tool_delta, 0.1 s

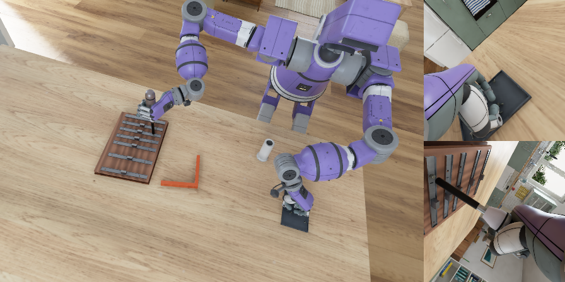R -177 739 654, -97 13 18, -17 9 -98, 0, tips 36 63 103, 20 36 70, 5 35 69, -9 32 64. L 403 890 365, -2 100 2, -89 -3 45, 1, tips 17 -35 106, 18 -59 108, 7 -43 74, -10 -40 66. Base. Camera 902, 11 81 58, 99 -13 0

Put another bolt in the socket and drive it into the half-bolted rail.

R500500500500501500500t499502499i502510487m501508490r499509488 L505501503498500501500t500500500i500500500m500500500r500500500 B500500500
